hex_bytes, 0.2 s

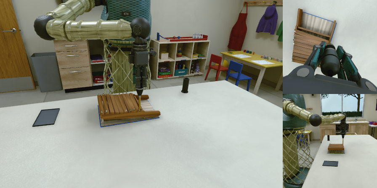R -2 305 737, 1 100 -1, 27 -1 -96, 35. Base. Camera 517, 1 45 89, 100 -2 0

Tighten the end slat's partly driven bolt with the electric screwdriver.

7FA8057CD800800800C67800800800
